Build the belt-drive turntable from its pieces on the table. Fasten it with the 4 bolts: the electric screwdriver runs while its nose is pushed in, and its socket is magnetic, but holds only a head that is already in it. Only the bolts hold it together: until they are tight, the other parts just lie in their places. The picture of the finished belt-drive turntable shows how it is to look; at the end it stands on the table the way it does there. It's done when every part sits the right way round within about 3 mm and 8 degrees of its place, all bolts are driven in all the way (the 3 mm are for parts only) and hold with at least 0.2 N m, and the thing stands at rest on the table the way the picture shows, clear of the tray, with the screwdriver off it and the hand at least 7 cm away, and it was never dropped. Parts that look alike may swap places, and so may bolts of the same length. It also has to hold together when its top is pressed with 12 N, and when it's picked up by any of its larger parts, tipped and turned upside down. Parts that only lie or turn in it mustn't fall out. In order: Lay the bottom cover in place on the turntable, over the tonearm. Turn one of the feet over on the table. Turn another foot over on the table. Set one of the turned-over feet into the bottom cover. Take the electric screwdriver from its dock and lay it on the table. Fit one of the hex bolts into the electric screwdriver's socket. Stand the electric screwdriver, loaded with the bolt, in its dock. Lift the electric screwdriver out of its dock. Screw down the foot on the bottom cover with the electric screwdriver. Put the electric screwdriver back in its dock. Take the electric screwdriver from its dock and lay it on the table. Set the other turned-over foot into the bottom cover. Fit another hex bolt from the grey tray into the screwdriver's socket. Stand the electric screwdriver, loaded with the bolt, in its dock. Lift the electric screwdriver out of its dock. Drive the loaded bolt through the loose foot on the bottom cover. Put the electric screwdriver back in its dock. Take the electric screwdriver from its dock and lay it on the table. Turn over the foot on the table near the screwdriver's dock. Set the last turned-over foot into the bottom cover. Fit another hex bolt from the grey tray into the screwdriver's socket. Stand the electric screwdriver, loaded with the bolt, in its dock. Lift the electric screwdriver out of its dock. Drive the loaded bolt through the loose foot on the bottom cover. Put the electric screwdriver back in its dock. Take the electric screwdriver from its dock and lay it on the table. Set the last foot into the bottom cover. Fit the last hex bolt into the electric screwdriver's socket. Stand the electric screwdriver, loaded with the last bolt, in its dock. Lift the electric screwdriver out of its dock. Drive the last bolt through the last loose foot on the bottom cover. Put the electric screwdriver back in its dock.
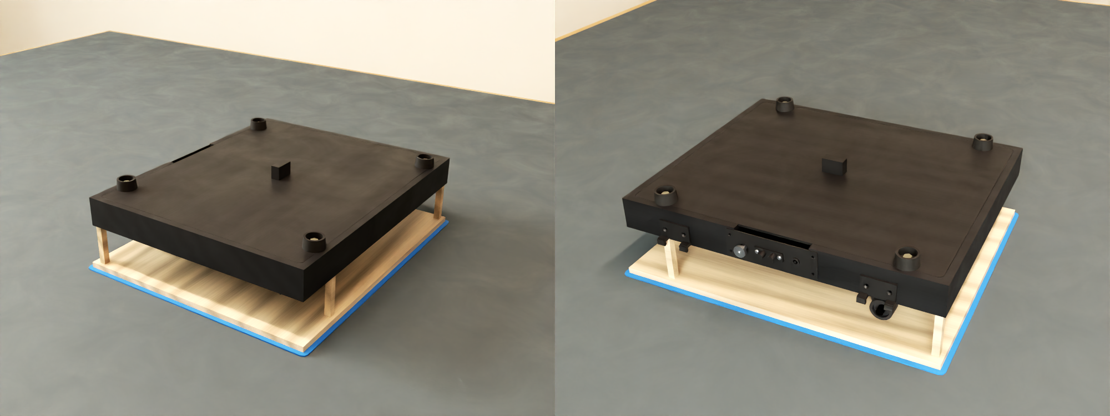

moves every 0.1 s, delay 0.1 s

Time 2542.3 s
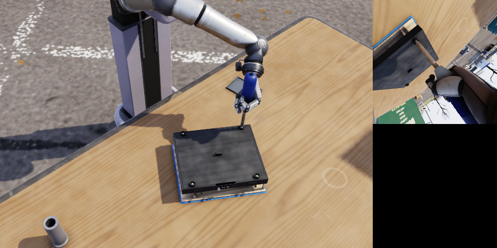C550 R540707440425531441566545440000t532551587i517531567m505529566r492526562e490653497

R504487504i500506476
R503490504i499506475r500510475e500499500
Ri500506476r500510476
Ri499506475
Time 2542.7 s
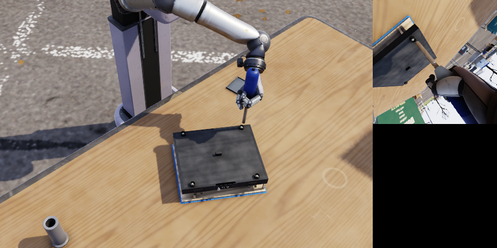C550 R541704440425531441566545440000t532551587i517531567m505529566r492526562e490652498

Ri500506476r500510475
Ri500506475r500510476
Ri500506476
Ri500506475r500510475
Ri500506476r500510476
Ri499506475
Ri499506476r500510475
Ri499506475r500510476
Ri500506476
Ri500506475r500510475
Ri500506476r500510476
Ri500506475
Ri500506476r500510475
Ri500506475r500510476
Ri500506476
Ri500506475r500510475
Ri500506476r500510476
Ri499506475
Ri499506476r500510475
Ri499506475r500510476
Ri500506476
Ri500506475r500510475
Ri500506476r500510476
Ri500506475
Ri500506476r500510475
Ri500506475r500510476
Ri500506476
Ri500506475r500510475
Ri500506476r500510476
Ri499506475
Ri499506476r500510475
Ri499506475r500510476
Ri500506476
Ri500506475r500510475
Ri500506476r500510476
Ri500506475
Ri500506476r500510475
Ri500506475r500510476
Ri500506476
Ri500506475r500510475
Ri500506476r500510476
Ri499506475
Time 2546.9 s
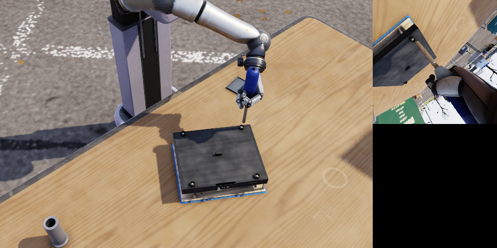C550 R541704440425531441566545440000t532551587i517531567m505529566r492526562e490652497

Ri499506476r500510475
Ri499506475r500510476
Ri500506476
Ri500506475r500510475
Rt497510494i500506476r500510476
Ri500506475
Ri500506476r500510475
Ri500506475r500510476
Ri500506476
Ri500506475r500510475
Ri500506476r500510476
Ri499506475
Ri499506476r500510475
Ri499506475r500510476
Ri500506476
Ri500506475r500510475
Ri500506476r500510476
Ri500506475
Ri500506476r500510475
Ri500506475r500510476
Ri500506476
Ri499506475r500510475
R500493502i499506476r500510476
R499486502i499506475
R499480502t496510495i500506476r500510475
R499478502i500506475r500510476
